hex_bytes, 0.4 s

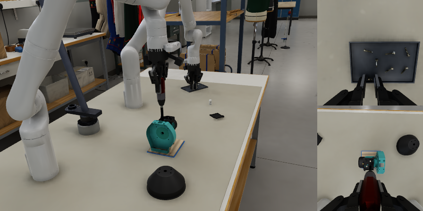R -14 341 987, 0 100 0, -40 0 -91, 30. L 186 573 1622, 0 100 0, 87 0 49, 18. Camera 605, -2 39 92, 100 6 0

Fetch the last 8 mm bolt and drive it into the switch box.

800800800800800800FF580C7FE840800800800C91
